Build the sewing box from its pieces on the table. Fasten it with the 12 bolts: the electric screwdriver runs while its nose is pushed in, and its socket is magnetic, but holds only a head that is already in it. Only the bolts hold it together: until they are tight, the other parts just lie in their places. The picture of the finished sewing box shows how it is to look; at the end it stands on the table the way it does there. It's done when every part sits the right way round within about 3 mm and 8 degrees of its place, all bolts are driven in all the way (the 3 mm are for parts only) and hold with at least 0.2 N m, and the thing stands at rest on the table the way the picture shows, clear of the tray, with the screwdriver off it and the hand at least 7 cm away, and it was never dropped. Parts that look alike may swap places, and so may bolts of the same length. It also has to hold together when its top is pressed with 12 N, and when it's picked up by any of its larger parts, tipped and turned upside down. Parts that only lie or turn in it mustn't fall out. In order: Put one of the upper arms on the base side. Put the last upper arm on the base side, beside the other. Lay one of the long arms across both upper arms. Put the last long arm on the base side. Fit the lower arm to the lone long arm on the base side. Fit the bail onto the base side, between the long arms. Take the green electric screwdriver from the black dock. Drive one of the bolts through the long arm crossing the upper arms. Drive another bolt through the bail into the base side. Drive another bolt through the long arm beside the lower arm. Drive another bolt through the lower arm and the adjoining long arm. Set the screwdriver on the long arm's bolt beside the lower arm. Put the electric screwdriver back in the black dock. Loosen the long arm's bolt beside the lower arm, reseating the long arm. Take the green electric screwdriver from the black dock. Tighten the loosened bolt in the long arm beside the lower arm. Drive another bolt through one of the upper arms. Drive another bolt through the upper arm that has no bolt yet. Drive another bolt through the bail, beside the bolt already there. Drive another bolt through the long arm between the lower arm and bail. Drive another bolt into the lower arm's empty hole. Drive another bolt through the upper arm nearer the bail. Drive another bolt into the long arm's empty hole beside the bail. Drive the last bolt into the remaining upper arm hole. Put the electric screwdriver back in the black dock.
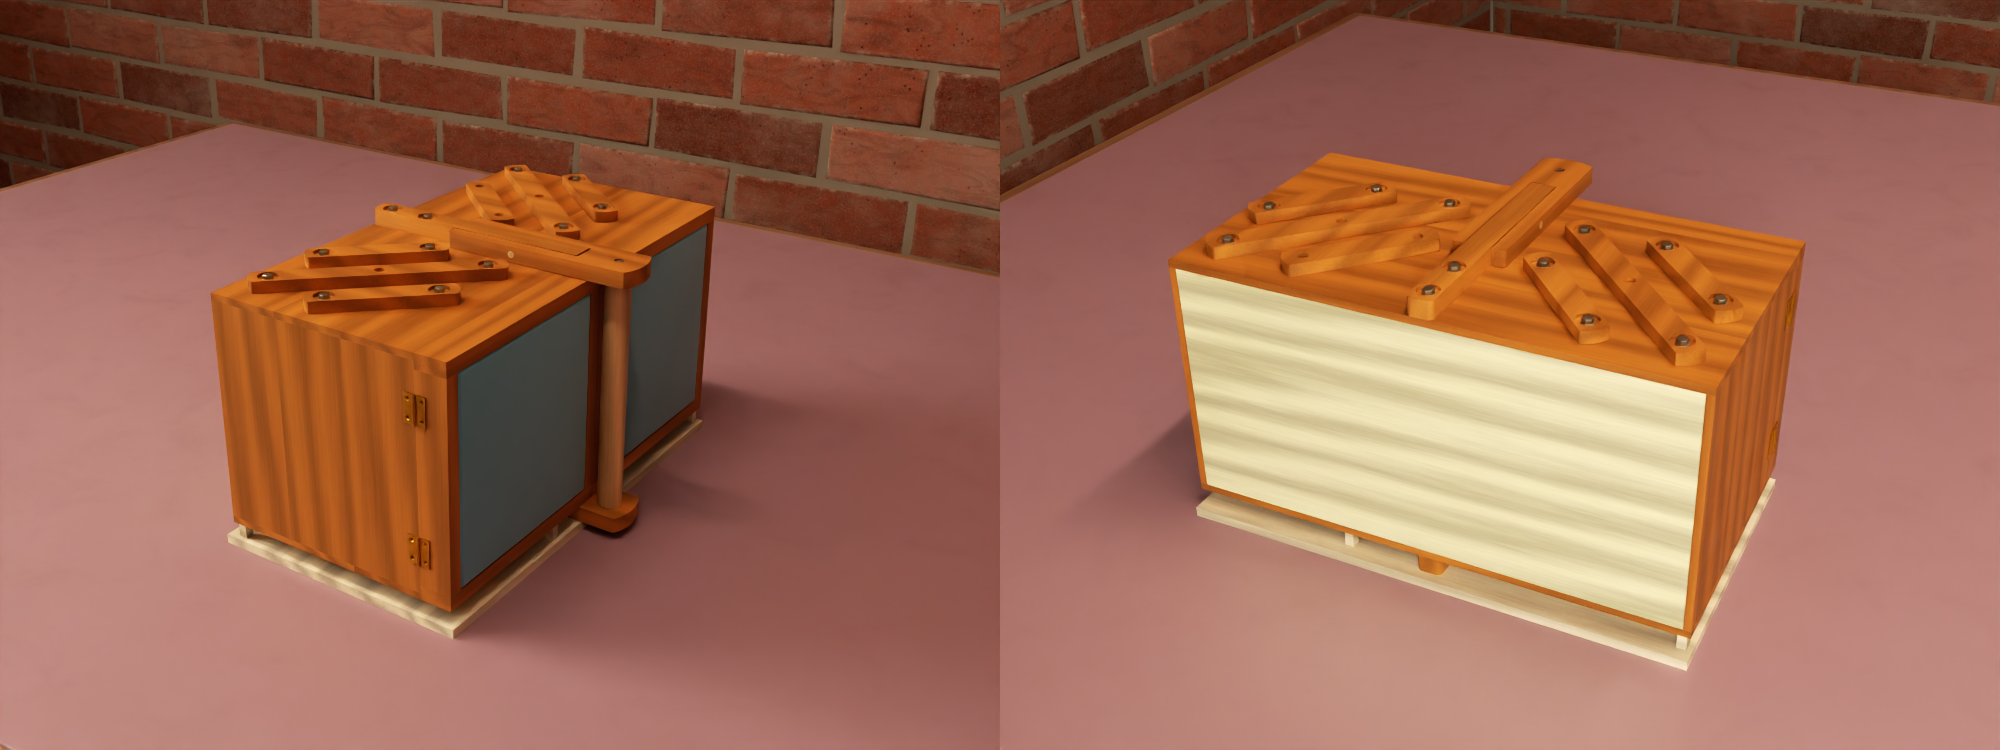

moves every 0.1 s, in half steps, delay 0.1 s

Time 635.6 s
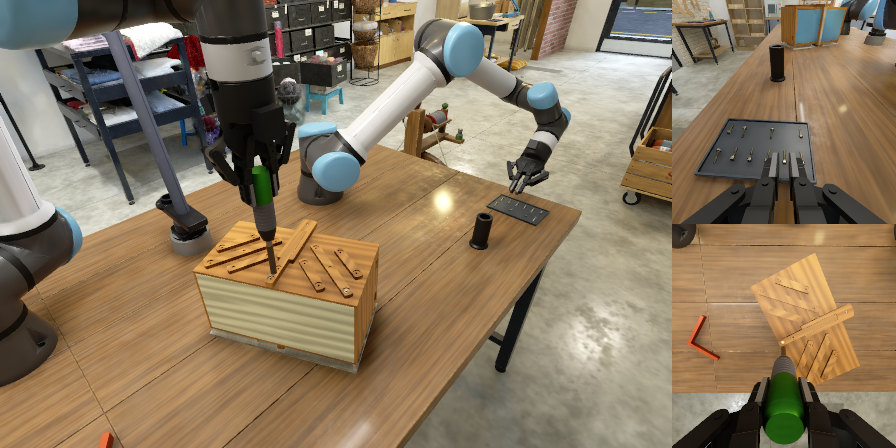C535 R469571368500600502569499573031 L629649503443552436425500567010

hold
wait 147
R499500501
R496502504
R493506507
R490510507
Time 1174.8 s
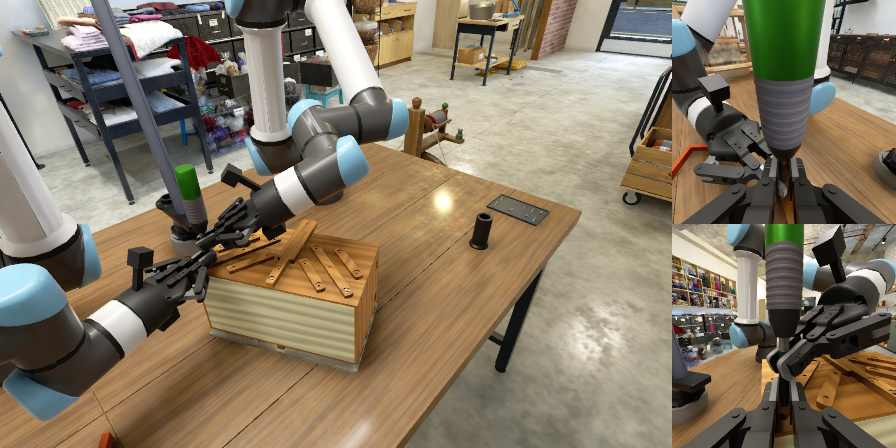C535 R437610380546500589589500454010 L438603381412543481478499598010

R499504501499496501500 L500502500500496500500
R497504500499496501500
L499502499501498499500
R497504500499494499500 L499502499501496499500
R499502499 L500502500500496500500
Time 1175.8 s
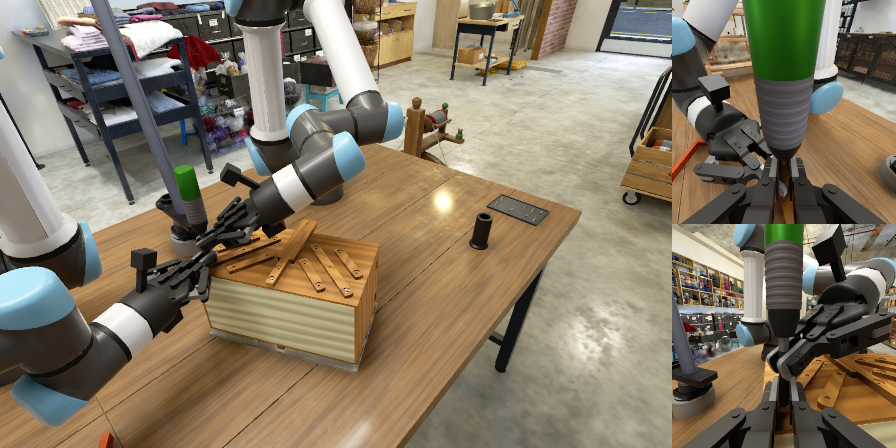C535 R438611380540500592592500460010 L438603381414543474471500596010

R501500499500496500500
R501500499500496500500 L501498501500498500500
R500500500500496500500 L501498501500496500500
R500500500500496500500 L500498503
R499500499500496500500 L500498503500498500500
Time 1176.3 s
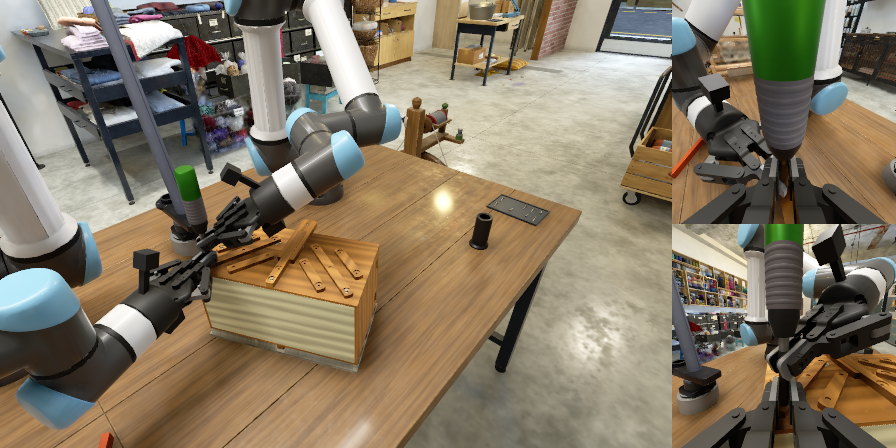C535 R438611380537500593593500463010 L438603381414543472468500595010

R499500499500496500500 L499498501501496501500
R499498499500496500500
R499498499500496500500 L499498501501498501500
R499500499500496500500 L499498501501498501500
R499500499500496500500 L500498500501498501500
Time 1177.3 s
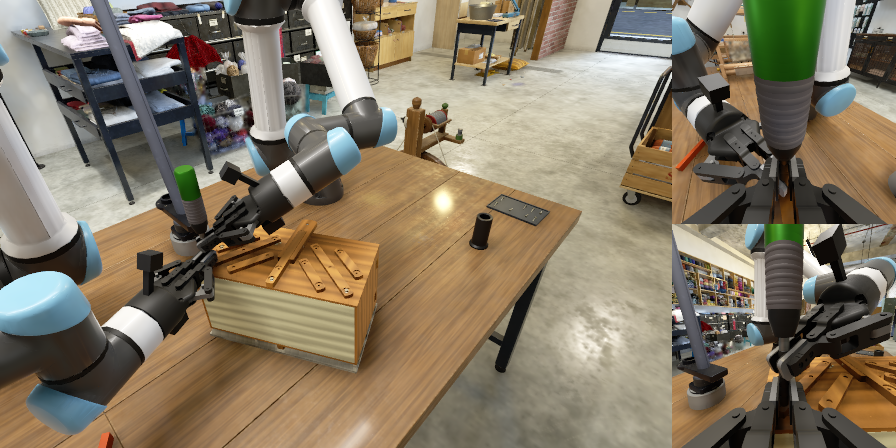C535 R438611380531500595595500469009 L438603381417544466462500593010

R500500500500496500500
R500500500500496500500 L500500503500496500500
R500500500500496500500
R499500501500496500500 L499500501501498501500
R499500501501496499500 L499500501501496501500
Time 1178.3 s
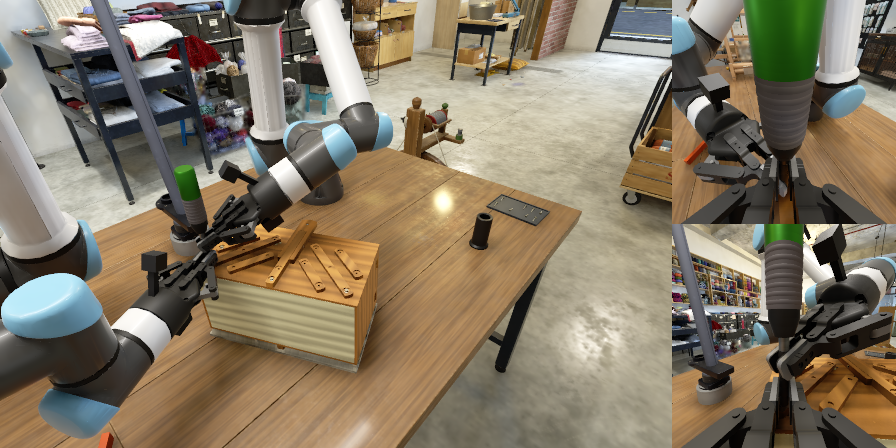C535 R438611380525501597597500475009 L438603381419543461457500590010

R499500499500496500500 L499500501500498500500
hold
hold
hold
hold
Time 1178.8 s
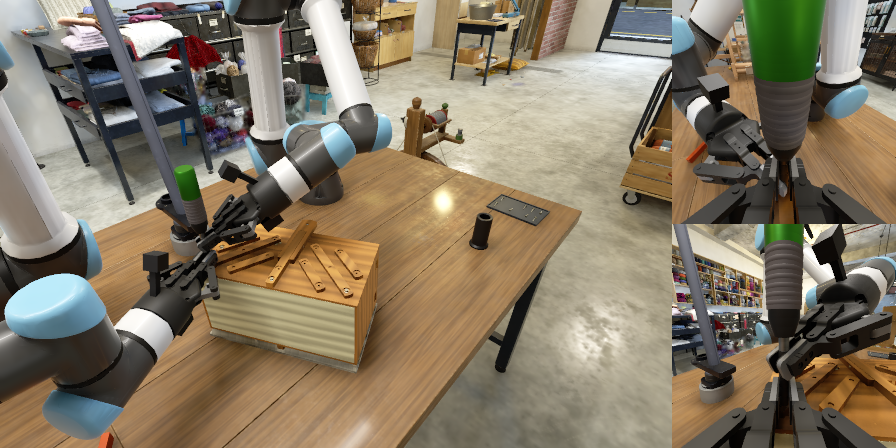C535 R438611380523501597597500477009 L438603381419543460455500589010

hold
hold
hold
L499500501501500501500
hold
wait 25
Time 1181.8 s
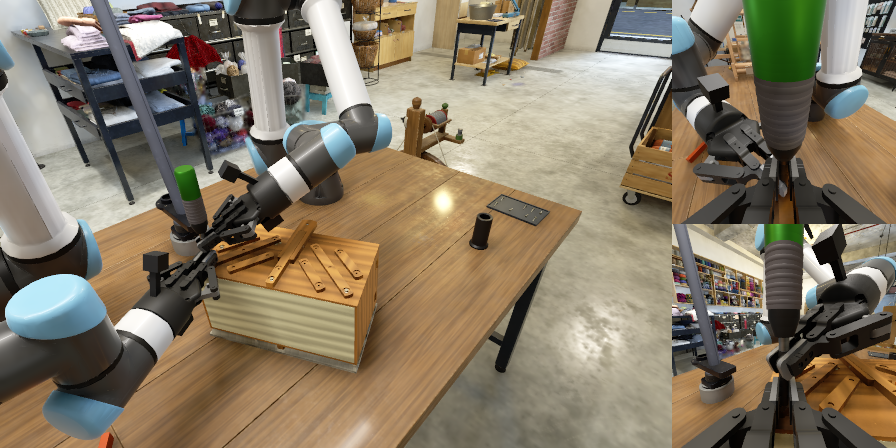C535 R438611380523501597597500477009 L438603381419543460455500589010

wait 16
R500500500
L500500500
R500502500
L500502500
hold
hold
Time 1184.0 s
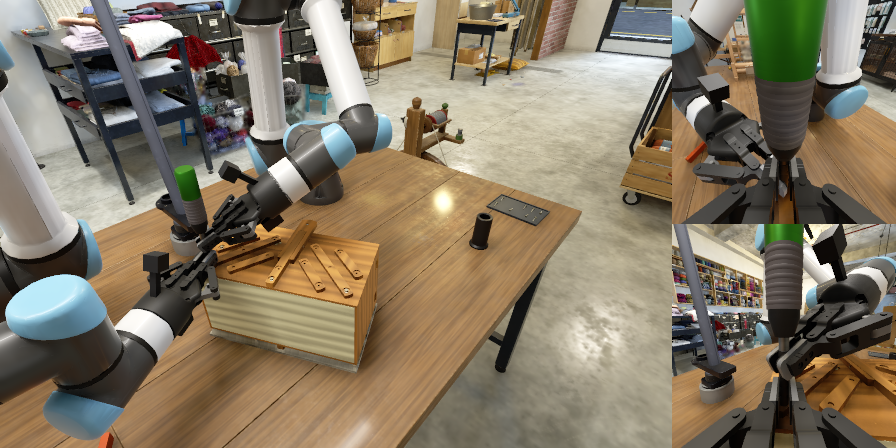C535 R438611380523501597597500477009 L438603381419543460455499589009

hold
hold
hold
hold
hold
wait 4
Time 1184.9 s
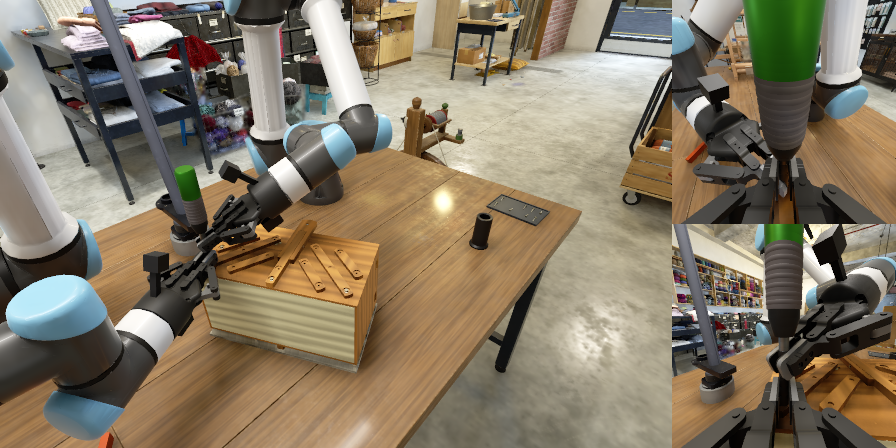C535 R438611380523501597597500477009 L438603381419543460455499589010

R500502500500496500500 L500502500500494500500
R500502500500478500500 L499502501501478499500
R501502499500460500500 L499502501501462499500
R501502499500450500500 L500504503500452500500
R501502499501442501500 L497504503500444500500
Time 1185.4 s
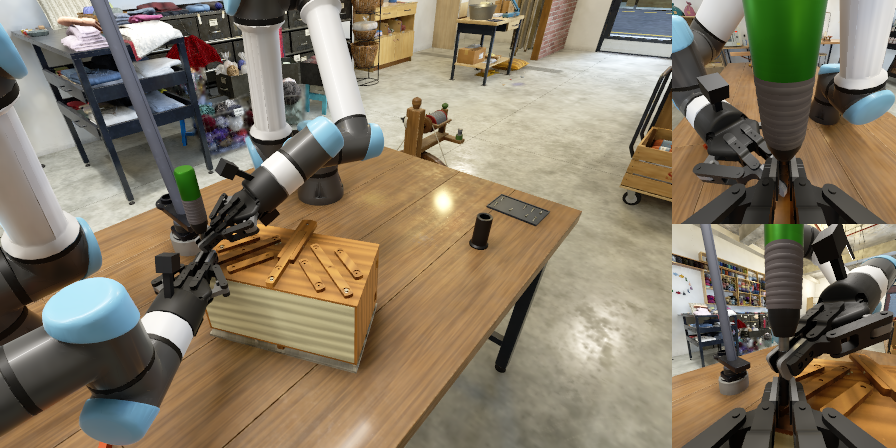C535 R438611380502501600600499498010 L438603382430544444437500578009

R500502500501446501500 L497504503501446501500
R500502500501468501500 L497502503500468503500
hold
L496502501501500501500
hold
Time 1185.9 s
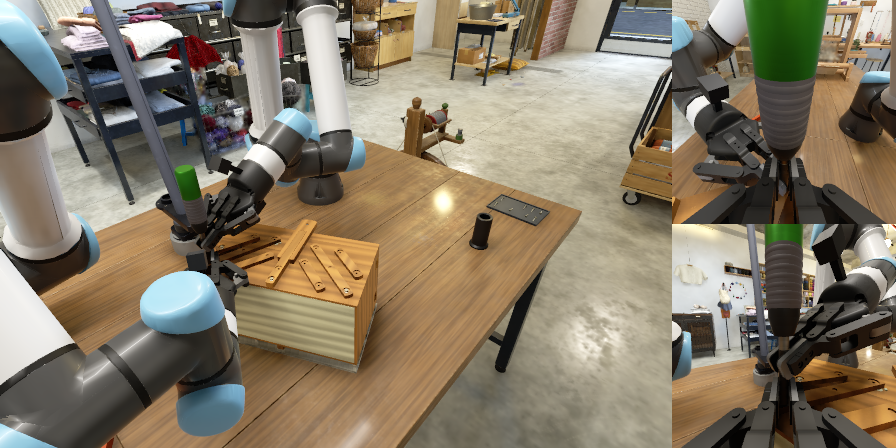C535 R438611380471501596596500529010 L438603382450543425417500555009

hold
R499502501500500500500 L497502503
hold
hold
hold
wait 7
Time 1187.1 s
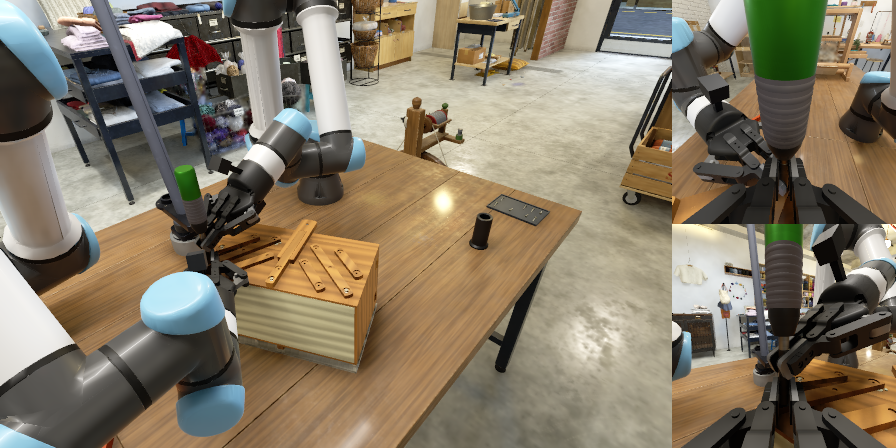C535 R438611380471501596596500529010 L438603382450543425416500555009

hold
hold
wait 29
L499502501
L499504501
hold
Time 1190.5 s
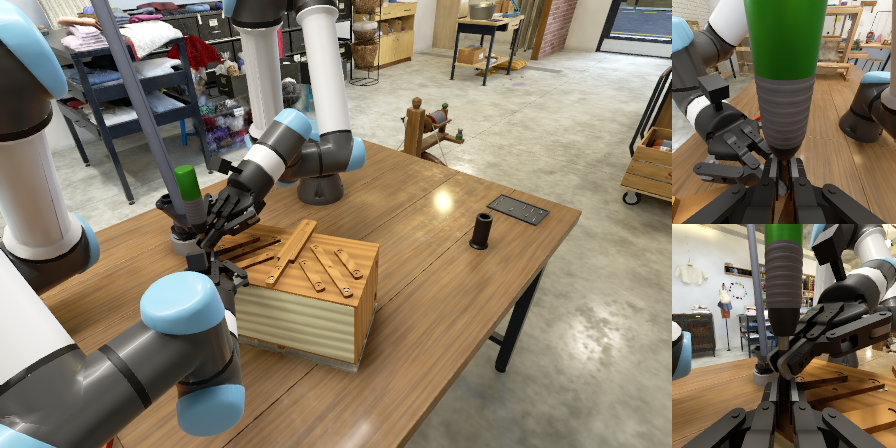C535 R438611380471501596596500529010 L438603382450543425417500555009

hold
L499506501
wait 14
L499508501
hold
L499510501
hold
hold
hold
hold
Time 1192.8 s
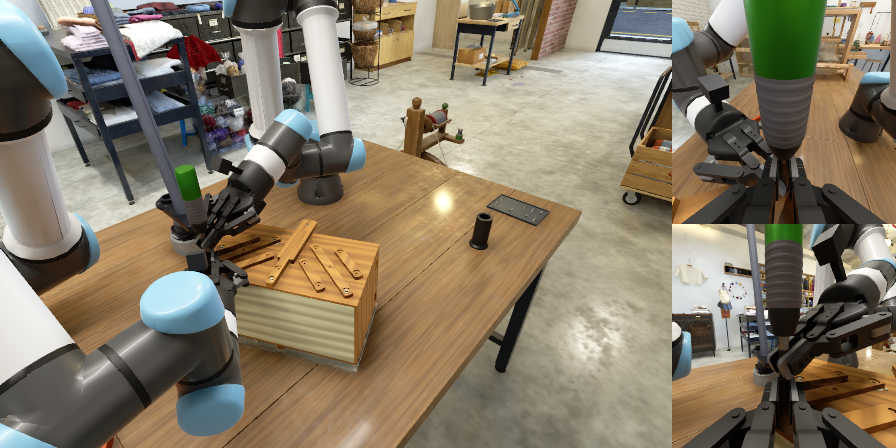C535 R438611380471501596596500529010 L438603382450543425417500555009

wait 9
L499512501
hold
hold
L499512501
hold
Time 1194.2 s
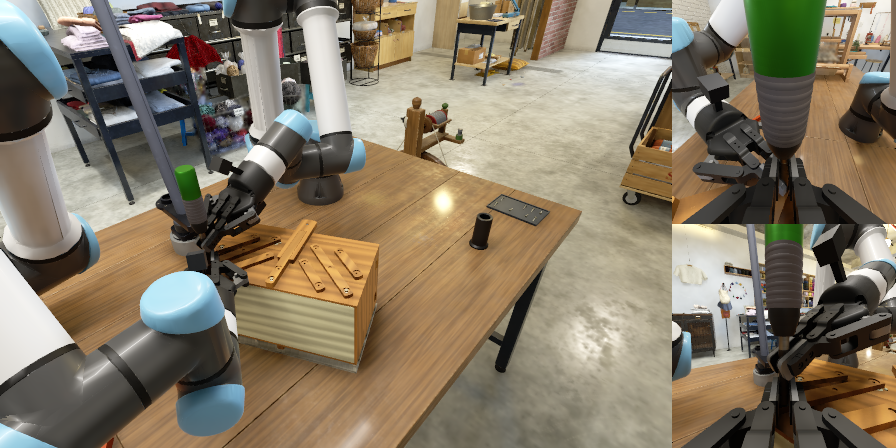C535 R438611380471501596596500529010 L438603382450543425417500555009

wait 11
L499508501
L499506501
L499504501
L499502501
L499500501
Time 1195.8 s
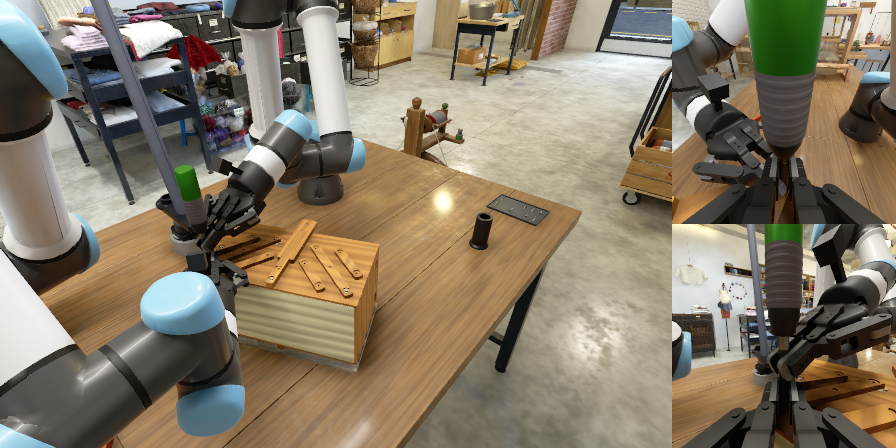C535 R438611380471501596596500529010 L438604382450543425417500555009

hold
hold
hold
hold
hold
hold
hold
hold
hold
hold
R500502500
R500504500
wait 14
R500506500
hold
R501508499
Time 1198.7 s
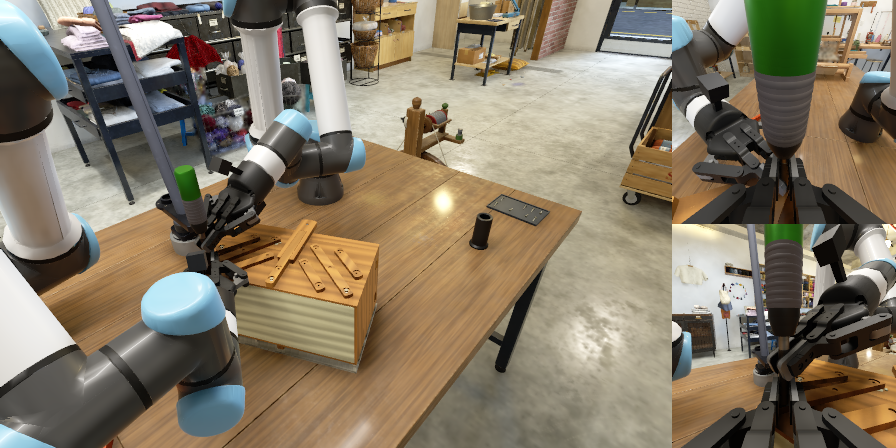C535 R438611380471500596596500529010 L438604382450543425417499555009

hold
R500508500
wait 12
R500508500
hold
R500510500
hold
hold
R500510500
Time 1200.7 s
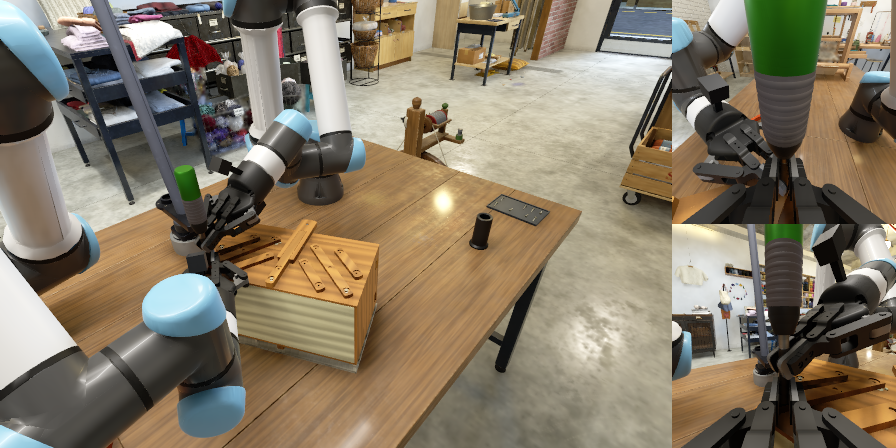C535 R438611380471500596596500529010 L438604382450543425417500555009

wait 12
R500508500
R500506500
R499502501
hold
R500500500
R500498500
hold
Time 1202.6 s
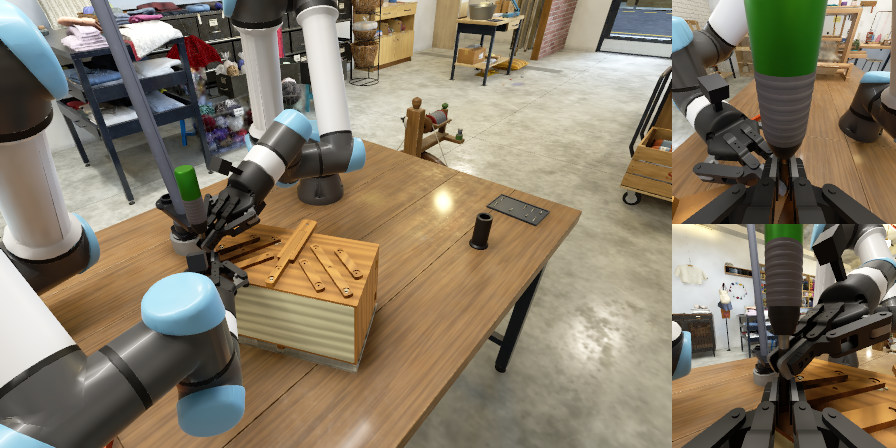C535 R438612380471501596596500529010 L438604382450543425417500555009

hold
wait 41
R500498500501500501514 L499498501
R500498500501500501510
hold
hold
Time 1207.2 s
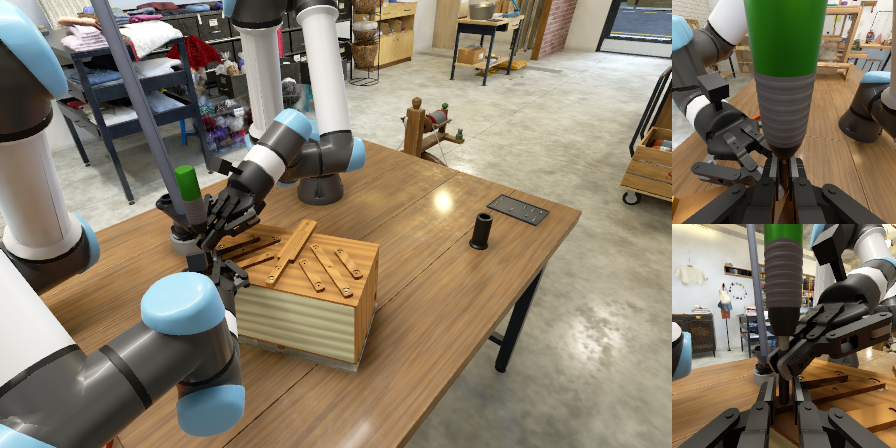C535 R438611380471501596596500529023 L438604382450544425417499555009

hold
hold
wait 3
R500500500499506499500
R500500500499514499500
R500500500500522500500
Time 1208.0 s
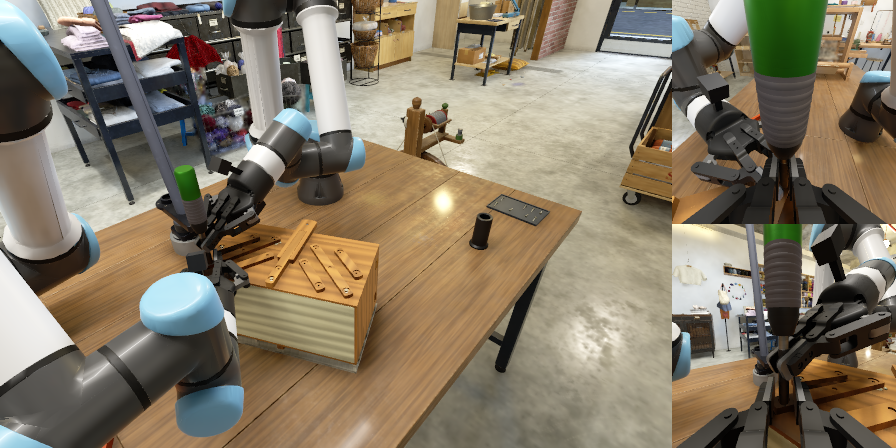C535 R438611380473501596596500527020 L438604382450544425416500555009

R499498501500530500500
R497498500500536500500
R499500499500538500500
R500500500500538500500
R499500501499538499500
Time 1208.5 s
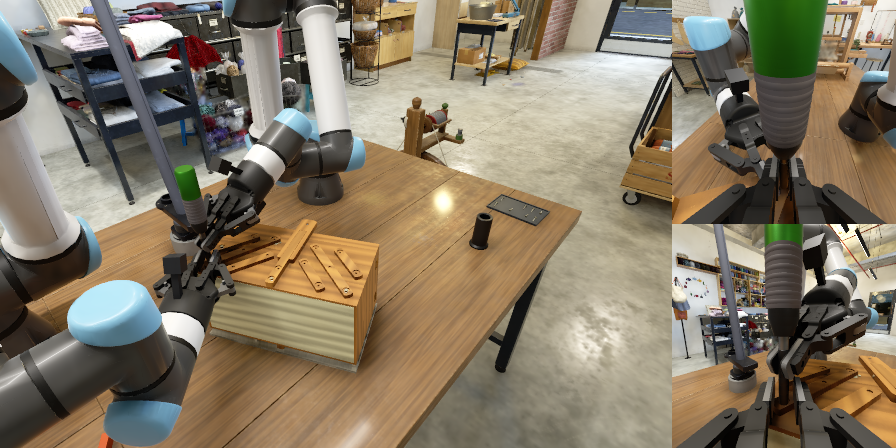C535 R438611380501500600600500499020 L438603382450544425417499555009

R499500501499538501500
R499500499499538501500
R499498499500536500500
R499498501499532499500
R499500501499524501500
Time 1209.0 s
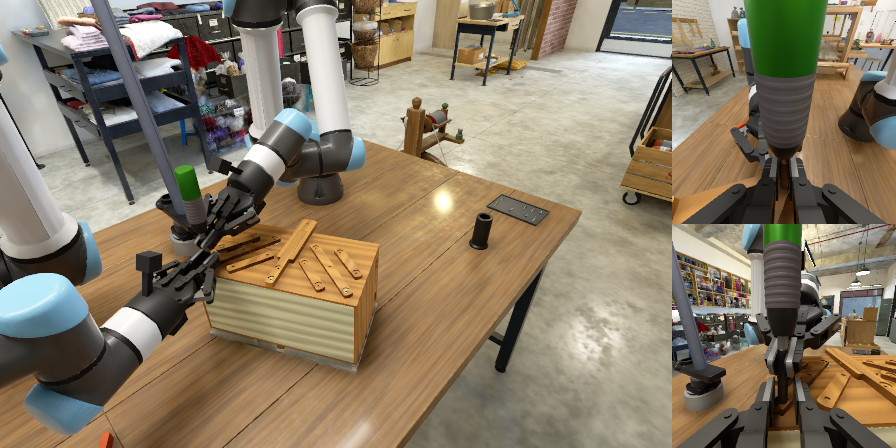C535 R438611380539500592592500461020 L438603382450544425417499555009

R499500501499516501500 L500500500500500500500
hold
hold
R500500500500500500500
hold
